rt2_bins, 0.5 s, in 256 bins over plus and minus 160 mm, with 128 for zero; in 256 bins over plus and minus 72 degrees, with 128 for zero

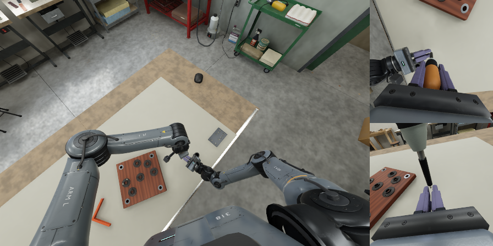R 313 -35 121, 75 52 -41, 57 -82 0, 9. L 325 -27 263, 0 1 -100, 98 21 0, 31. Base. Camera 213 -17 1022, 35 -11 -93, -30 -95 0

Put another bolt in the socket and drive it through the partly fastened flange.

0 122 95 131 146 154 114 229 118 167 130 126 130 128 254 128 128 128
